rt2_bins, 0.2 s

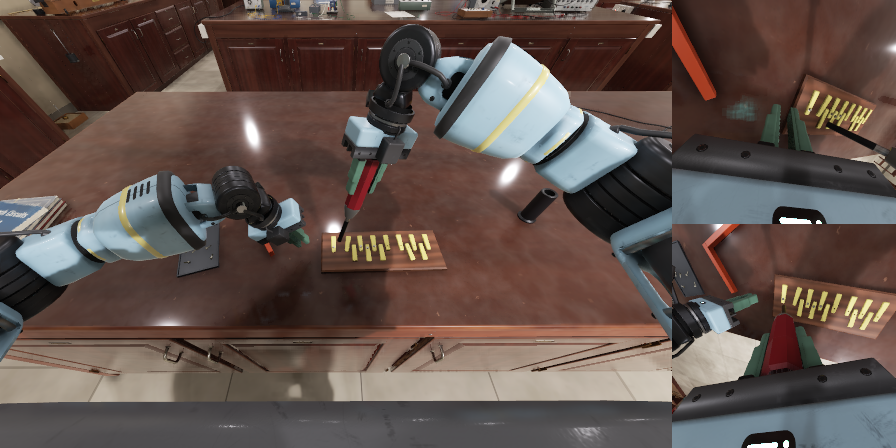R 546 -49 215, -10 25 -96, 36 -90 -26, 33. L 531 84 57, 17 -41 -90, 15 -89 43, 12. Base. Head 0 50. Camera 204 0 509, 64 0 -77, 0 -100 0

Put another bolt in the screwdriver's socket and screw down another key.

0 130 152 130 156 140 129 255 130 149 129 135 151 176 227 128 128 128 128 128
